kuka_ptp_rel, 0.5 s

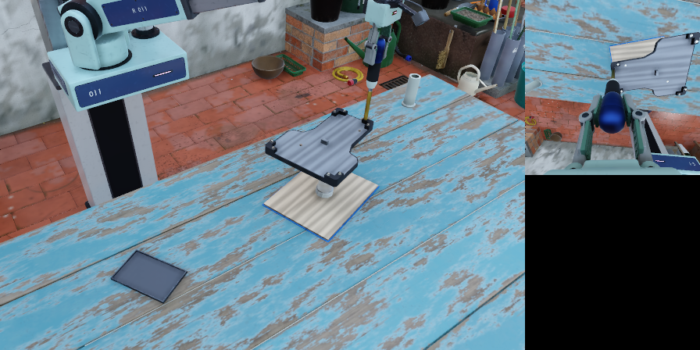R joints -39 106 170 170 1 -107 29, 639 489 383, -3 0 -100, 19 -98 0, 34. Torso joints 665. Base. Camera 1347 -303 878, -64 42 -65, 55 83 0

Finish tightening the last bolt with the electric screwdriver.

GRIP(0.1)
